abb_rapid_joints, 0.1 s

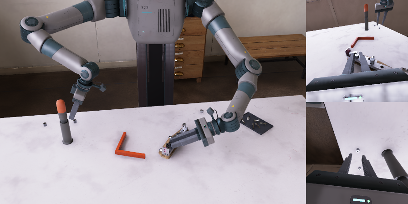R joints 90 54 -113 116 -110 92 -20, 508 -405 52, -3 -40 -91, 100 -8 0, 40. L joints 53 32 -66 66 -47 52 -88, 714 62 42, 12 -93 -34, -99 -13 0, 20. Torso joints 674. Base. Camera 1829 -33 1032, -82 1 -57, 1 100 -1
T_ROB_R: MoveAbsJ [89.7,53.9,-113.0,116.1,-109.6,91.6,-19.6], vmax, fine, tool0;
T_ROB_R: g_MoveTo 39.6;
T_ROB_L: MoveAbsJ [52.6,31.9,-65.7,65.6,-46.6,51.8,-87.8], vmax, fine, tool0;
T_ROB_L: g_MoveTo 19.6;
Set_torso [673.7];
Set_base [0.0,0.0,0.0];

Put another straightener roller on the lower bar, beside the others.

T_ROB_R: MoveAbsJ [89.7,54.5,-112.8,116.0,-109.3,90.8,-20.3], vmax, fine, tool0;
T_ROB_R: g_MoveTo 25.6;
T_ROB_L: MoveAbsJ [52.9,32.2,-65.8,66.3,-46.7,51.5,-87.3], vmax, fine, tool0;
Set_base [-0.1,0.0,0.0];
